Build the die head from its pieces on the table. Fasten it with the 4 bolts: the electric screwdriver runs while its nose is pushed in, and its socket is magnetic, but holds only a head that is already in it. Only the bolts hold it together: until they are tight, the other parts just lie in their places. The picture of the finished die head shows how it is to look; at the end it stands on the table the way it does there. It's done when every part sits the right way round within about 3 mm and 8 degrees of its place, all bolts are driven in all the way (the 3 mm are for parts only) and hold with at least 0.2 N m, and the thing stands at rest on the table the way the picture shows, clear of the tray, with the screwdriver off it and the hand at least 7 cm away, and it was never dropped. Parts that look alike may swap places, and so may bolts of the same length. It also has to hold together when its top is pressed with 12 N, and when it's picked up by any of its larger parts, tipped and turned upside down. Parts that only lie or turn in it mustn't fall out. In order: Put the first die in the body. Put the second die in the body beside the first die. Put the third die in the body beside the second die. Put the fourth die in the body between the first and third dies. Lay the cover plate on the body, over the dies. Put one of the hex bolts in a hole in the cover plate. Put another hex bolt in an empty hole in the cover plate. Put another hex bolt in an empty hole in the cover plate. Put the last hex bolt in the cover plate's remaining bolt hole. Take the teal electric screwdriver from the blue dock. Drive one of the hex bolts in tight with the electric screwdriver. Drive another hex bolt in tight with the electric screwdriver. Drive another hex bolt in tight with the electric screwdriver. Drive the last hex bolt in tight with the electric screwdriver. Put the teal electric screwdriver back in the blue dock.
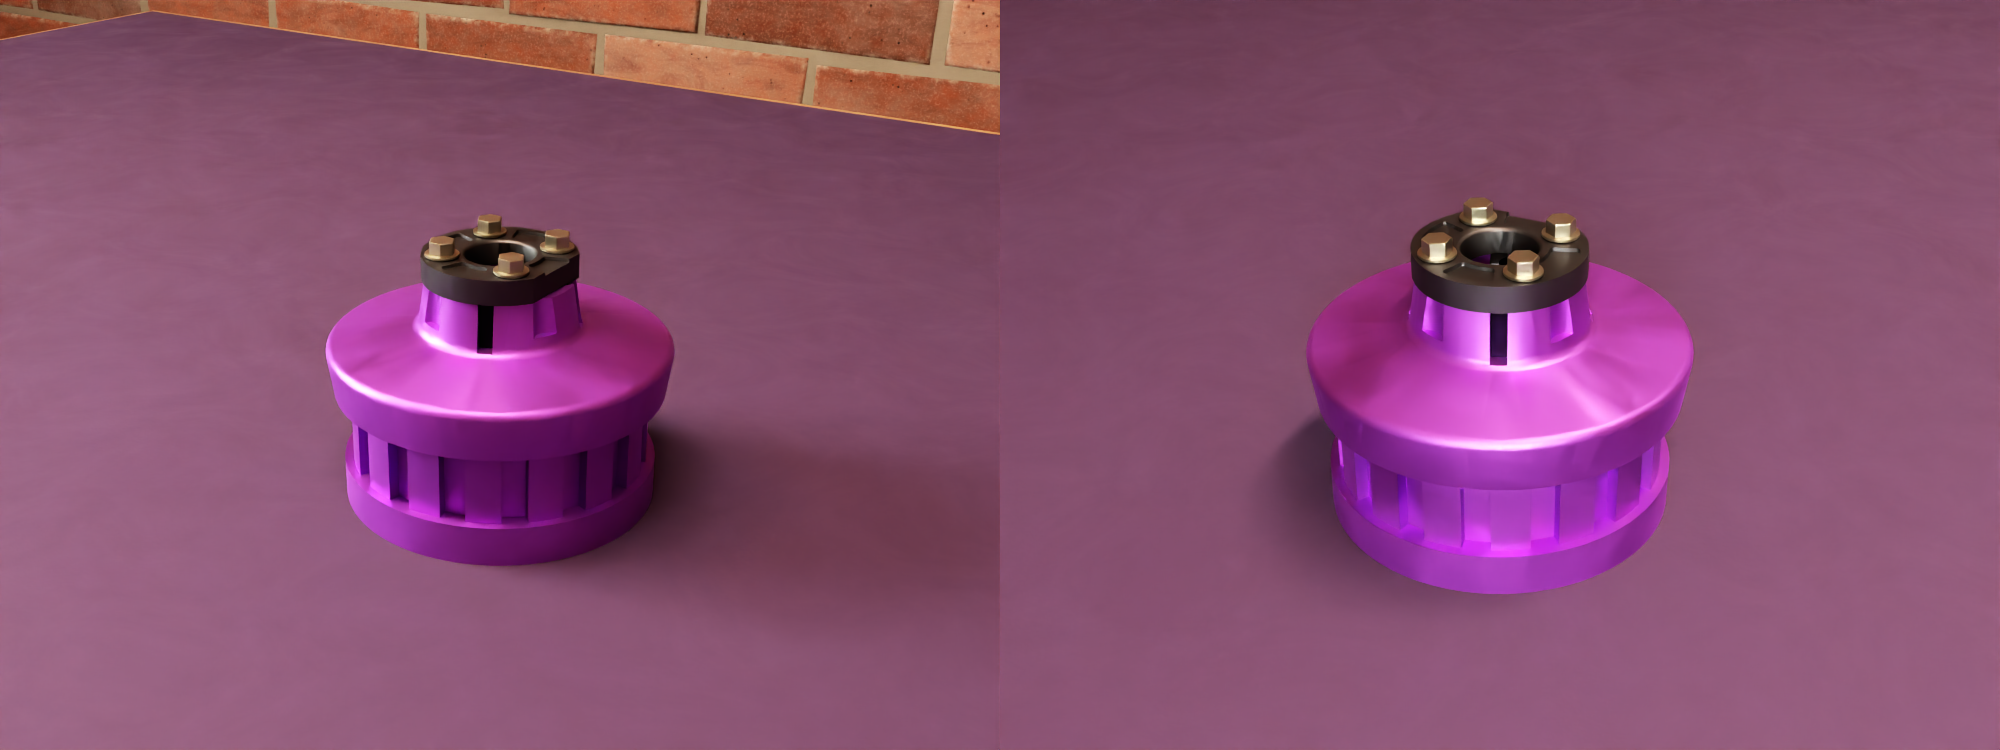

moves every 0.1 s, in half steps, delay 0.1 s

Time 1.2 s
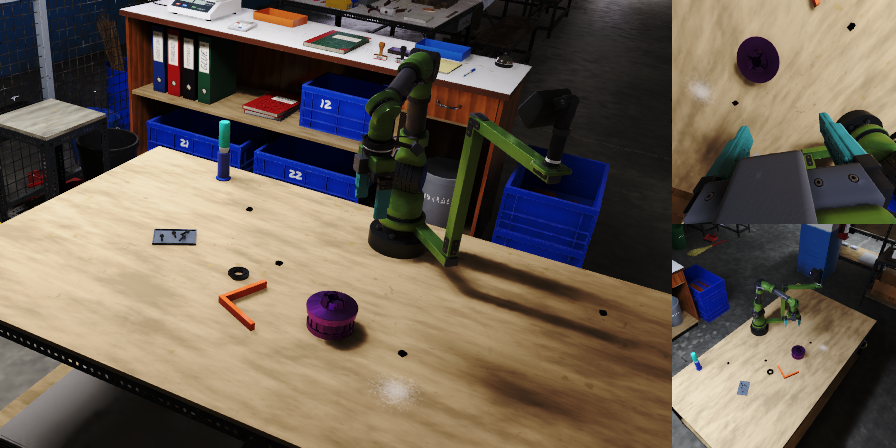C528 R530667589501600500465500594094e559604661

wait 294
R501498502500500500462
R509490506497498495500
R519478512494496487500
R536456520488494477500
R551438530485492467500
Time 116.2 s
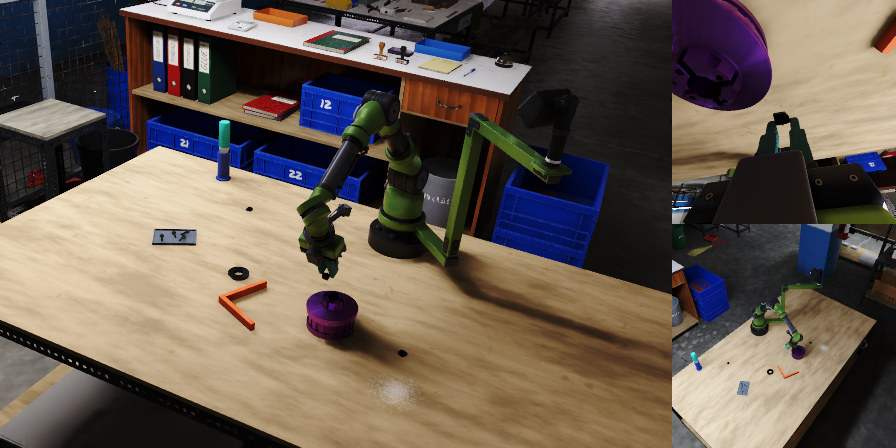C528 R514714591524588541413501549018e533623629

R543490444515502491500
R531504462510500494500
R516516481507500496500
R506522491
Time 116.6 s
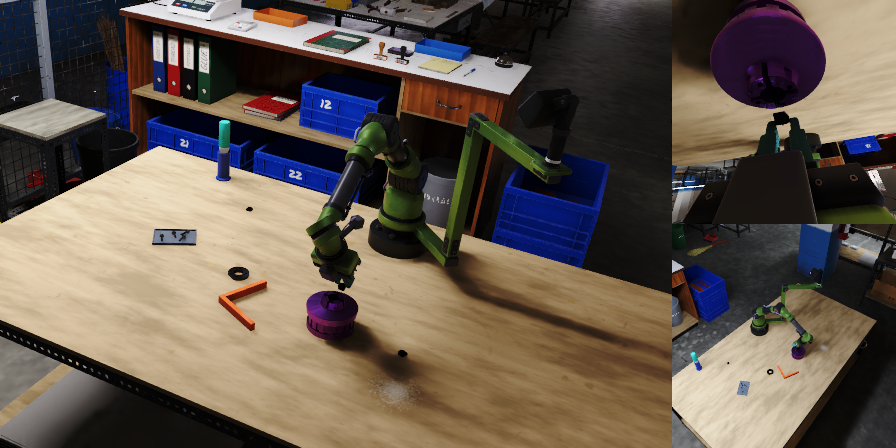C528 R522713580529582550413500549018e534632618

R500518496497500502500
R497510495491500505500
R493500492482500509500
R493494492473500514500
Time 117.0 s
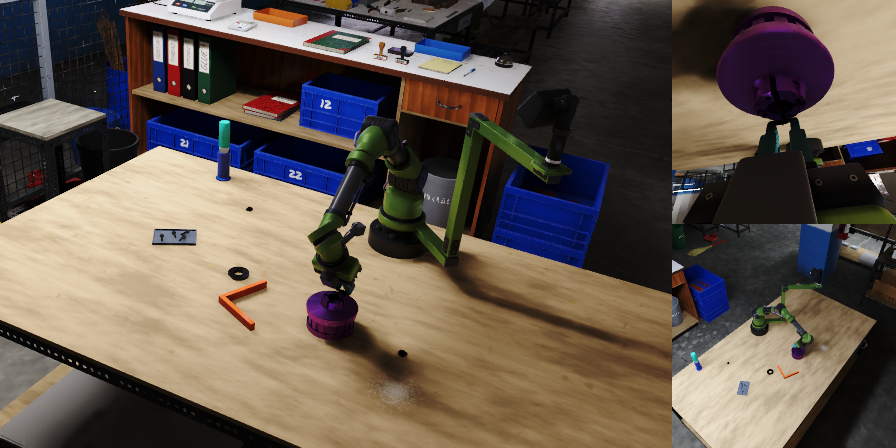C528 R522716579527584547413500550018e534634616

R492490491466500521500
R491490489462500523500
R494492490466500518500
R496494493473500514500
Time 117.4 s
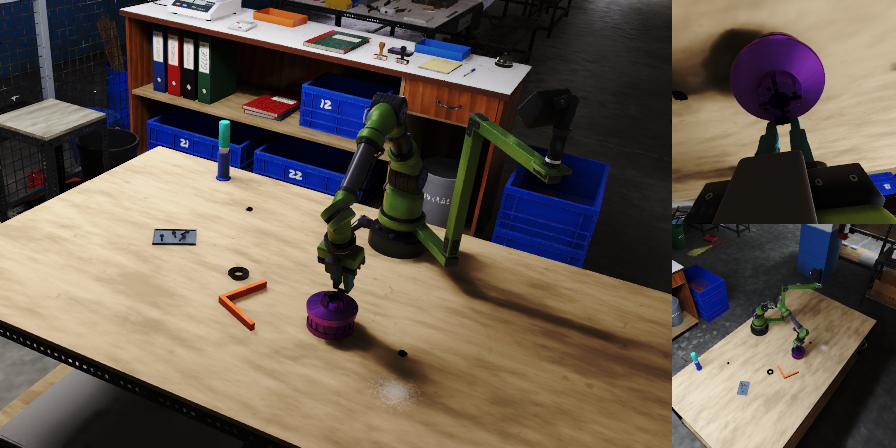C528 R520714578514596524413500549019e538623626

R497490495481500511500
R498486497488500507500
R500488493485500507500
R501490490478500511500
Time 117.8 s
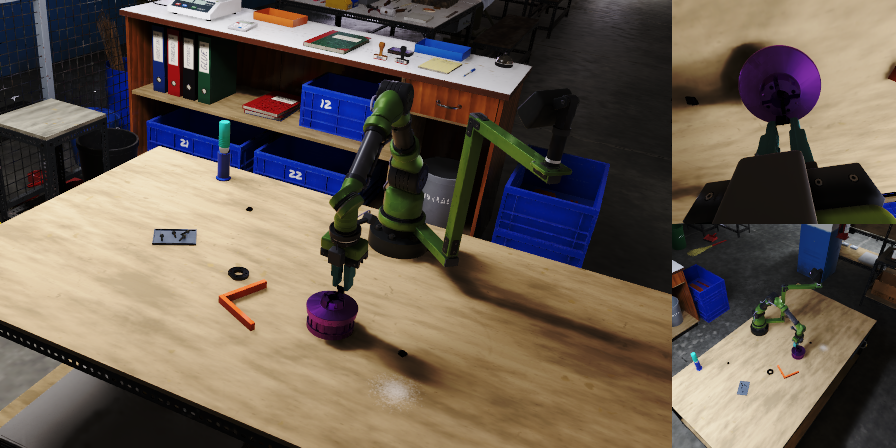C528 R520712576507599511413500549018e541617632

R502492480471498518500
R502498473464496522500
R502502473466496521497
R501502478473498517500
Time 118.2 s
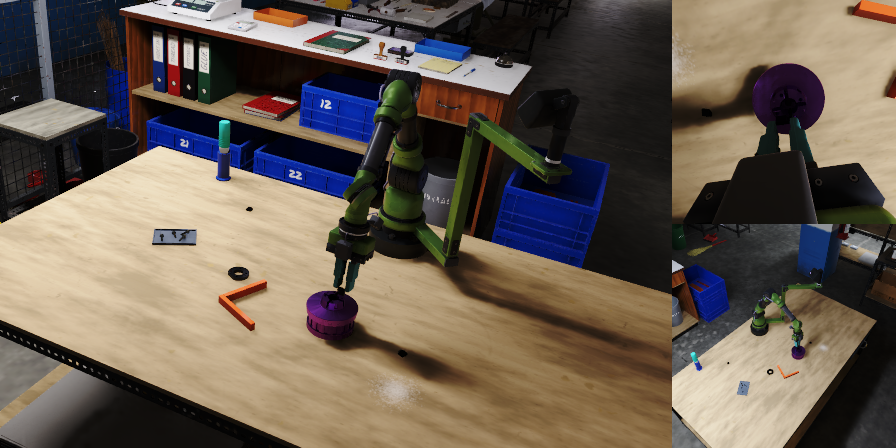C528 R520712571491599485412500548018e547611641

R499502487483498510500
R500502496491498505500
hold
R499500498
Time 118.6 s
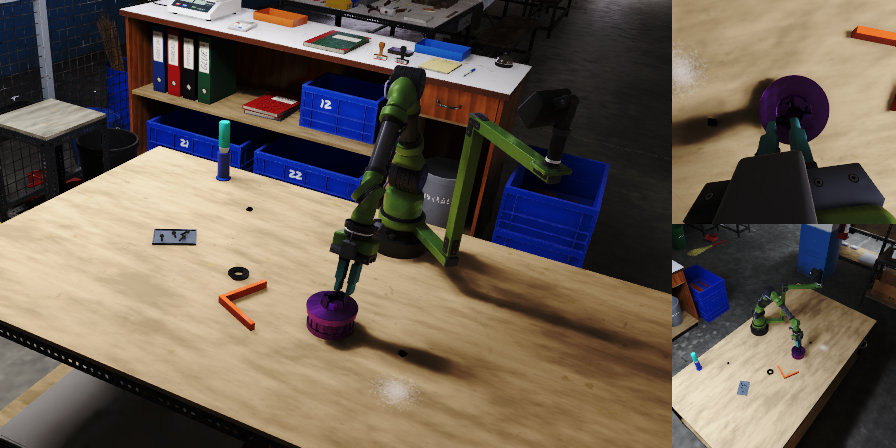C528 R520712570487596477412499547018e549610642

hold
R500500500
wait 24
R500500500498500501492
R498502501494500506500
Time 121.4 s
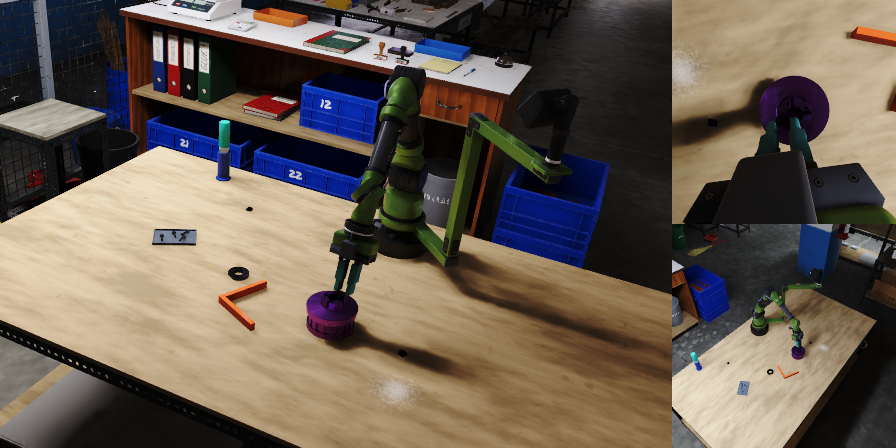C528 R520712569487596477412499547018e549610642

R498504501487500510500
R498506501486500511500
R500506500486500508500
R501506502493500504500
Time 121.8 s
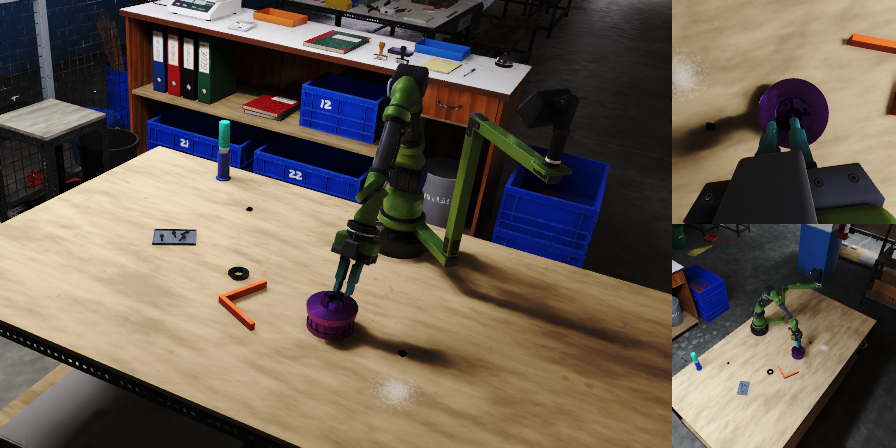C528 R520713569481593470412497547018e551609644

R501506502
R499504503
R500502504505500497500
R501500502517500490500
